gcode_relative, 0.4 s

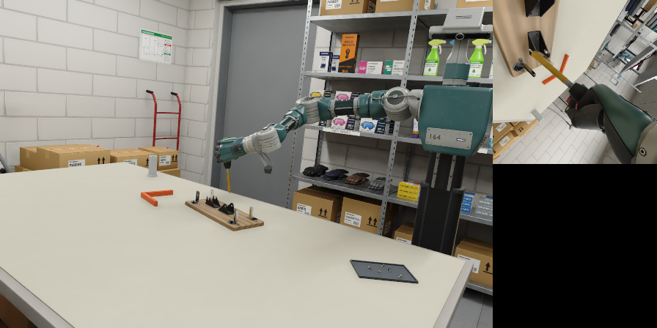R 418 -688 198, -38 -90 -18, 90 -32 -31, 0, tips 35 64 103, 20 38 68, 6 36 68, -9 32 65, -21 30 63. Base. Camera 1482 225 420, -79 -58 -18, -60 79 9

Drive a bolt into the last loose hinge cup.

G91 G1 X-18.3 Y-80.4 Z2.2 A1.6 B0.0 C-2.9 S0.4
